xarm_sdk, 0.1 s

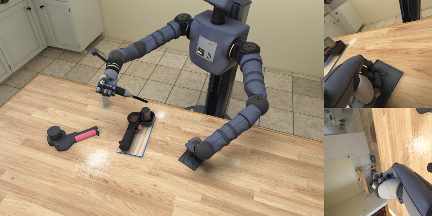R 795 25 366, 44 84 31, 66 -7 -74, 0, tips 37 65 103, 20 38 69, 6 37 69, -9 33 68, -22 30 67. L 525 330 8, -19 4 -98, 40 92 -4, 0, tips 18 -39 105, 20 -51 107, 6 -43 67, -10 -41 60, -21 -40 54. Base. Camera 1150 725 1016, -49 -52 -70, -73 69 0
right.set_servo_cartesian([795.0, 24.6, 366.4, -67.5, -36.3, -41.3])
right.set_gripper_position(0)
right.move_thumb(36.6, 64.6, 102.6)
right.move_index(20.0, 38.4, 68.6)
right.move_middle(5.6, 36.9, 68.9)
right.move_ring(-9.3, 32.8, 67.7)
right.move_little(-21.8, 30.1, 66.7)
left.set_servo_cartesian([524.7, 330.0, 8.1, -177.8, -10.9, 156.2])
left.set_gripper_position(0)
left.move_thumb(17.6, -39.3, 105.3)
left.move_index(20.0, -51.2, 106.9)
left.move_middle(6.4, -43.2, 67.4)
left.move_ring(-9.8, -40.7, 59.7)
left.move_little(-21.0, -40.4, 54.1)
base.move(0.0, 0.0, 0.0)

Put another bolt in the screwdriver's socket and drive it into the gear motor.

right.set_servo_cartesian([794.3, 24.5, 367.8, -68.0, -36.1, -41.0])
right.move_thumb(33.6, 74.0, 96.6)
right.move_index(20.3, 45.5, 52.6)
right.move_middle(5.5, 43.9, 52.0)
right.move_ring(-10.1, 39.7, 46.7)
right.move_little(-21.2, 38.0, 44.6)
left.set_servo_cartesian([524.1, 329.3, 18.8, -177.8, -10.9, 156.2])
left.move_thumb(19.2, -50.9, 98.4)
left.move_index(21.2, -41.3, 99.7)
left.move_middle(6.4, -43.2, 65.3)
left.move_ring(-9.8, -41.1, 57.9)
left.move_little(-21.0, -40.8, 52.1)
base.move(-0.2, 0.0, 0.0)
